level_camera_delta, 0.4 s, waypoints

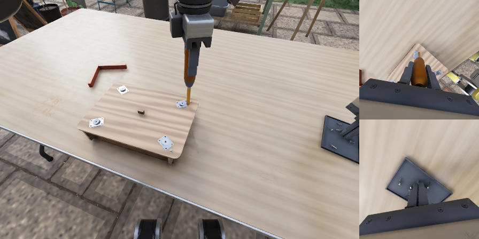R 519 420 271, 0 100 0, 29 0 -96, 2. L 27 230 347, 0 100 0, 17 0 -98, 30. Base. Head 0 52. Camera 435, 0 79 62, 100 0 0

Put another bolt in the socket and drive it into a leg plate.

R500502500500500500498 L500508501500500500470 B500500500 E499500
